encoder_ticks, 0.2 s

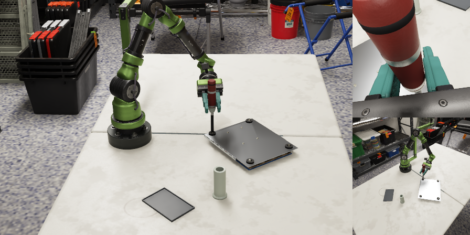R joints -51 25 -22 124 -79 86 -60, 324 -20 148, 16 -89 -44, -98 -18 0, 34. Camera 422 -1718 1019, -12 87 -47, 99 11 -4
1471,2331,1792,3461,1151,3021,1363,34

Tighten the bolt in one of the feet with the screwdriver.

1470,2330,1793,3463,1151,3022,1364,0
